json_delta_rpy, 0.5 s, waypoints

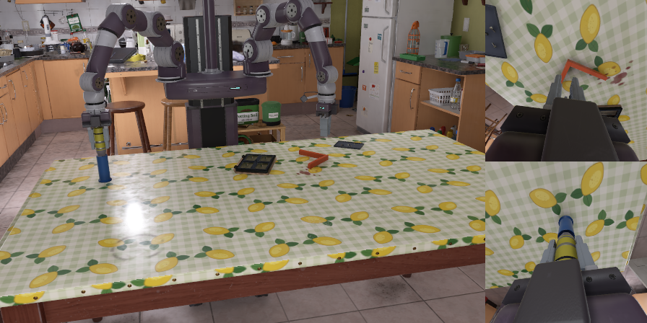R 403 -466 135, 0 0 -100, -1 -100 0, 37. L 388 381 111, 0 0 -100, 78 -62 0, 20. Base. Camera 2035 -252 602, -93 17 -33, 19 98 -3

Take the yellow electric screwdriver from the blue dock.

{"right": {"position": {"x": -0.1, "y": -1.4, "z": 22.0}, "rotation": {"roll": 0.0, "pitch": 0.1, "yaw": 0.0}, "grip": 0.29}, "left": {"position": {"x": -10.0, "y": 14.2, "z": -2.6}, "rotation": {"roll": 0.1, "pitch": 0.1, "yaw": -6.7}, "grip": 0.07}, "base": {"forward": 0.0, "left": -0.2, "turn_left": 0.0}}
